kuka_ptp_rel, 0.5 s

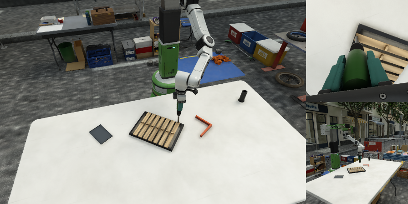R joints -5 59 72 48 -55 -82 60, 879 -242 183, 0 0 -100, 98 -18 0, 37. Torso joints 612. Base. Camera 1681 -601 1032, -71 16 -68, 25 97 -3

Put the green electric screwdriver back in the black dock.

PTP_REL {A1 -8.51, A2 -3.65, A3 -3.07, A4 4.48, A5 -4.58, A6 2.25, A7 7.55}
GRIP(0.0)
